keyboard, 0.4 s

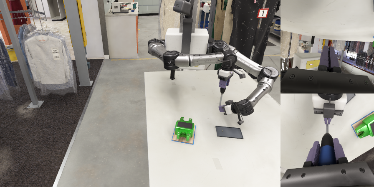R 490 612 1133, 0 100 0, -70 0 -72, 31. L 499 781 1119, -44 54 72, -85 1 -52, 2. Base. Camera 878, -1 50 86, 100 3 0

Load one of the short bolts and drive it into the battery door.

R> x31
